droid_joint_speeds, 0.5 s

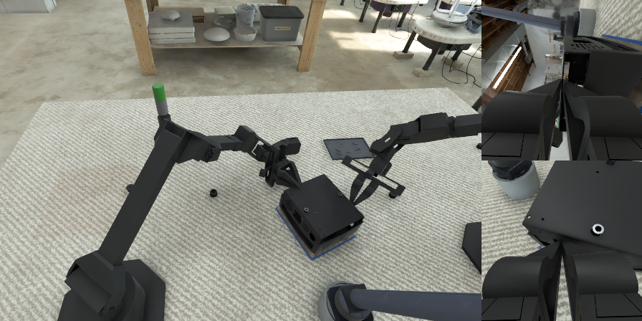R joints 48 14 114 52 58 -112, 214 -93 71, -44 51 -74, 77 64 -1, 0. L joints 41 53 73 79 106 -37, 273 30 89, -87 -49 2, -1 -1 -100, 1. Camera -121 261 625, 67 -13 -73, -14 -99 5

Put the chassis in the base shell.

[0.00, 0.01, -0.01, 0.00, 0.00, 0.01, 1.00, 0.00, 0.00, 0.00, 0.00, 0.00, 0.00, 0.76]
